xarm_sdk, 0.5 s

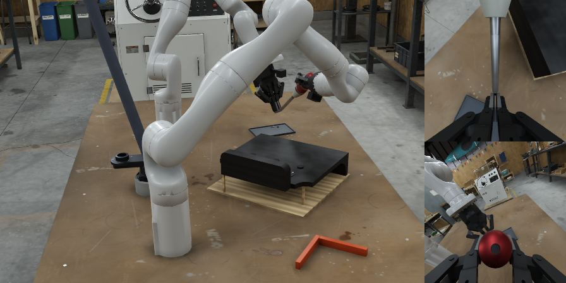R 510 191 241, -18 94 -28, 90 4 -44, 37. L 431 314 132, 28 -33 -90, -81 -58 -4, 2. Camera 100 -1606 814, 5 92 -38, 100 -7 -4
right.set_servo_cartesian([509.7, 191.0, 241.5, -122.2, -58.3, 38.8])
right.set_gripper_position(370)
left.set_servo_cartesian([431.0, 314.2, 131.8, -177.6, -25.5, -55.5])
left.set_gripper_position(22)

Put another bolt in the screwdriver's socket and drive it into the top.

right.set_servo_cartesian([509.7, 190.9, 242.3, -122.0, -58.4, 38.7])
right.set_gripper_position(274)
left.set_servo_cartesian([429.7, 312.7, 133.9, -175.9, -25.4, -55.1])
left.set_gripper_position(12)
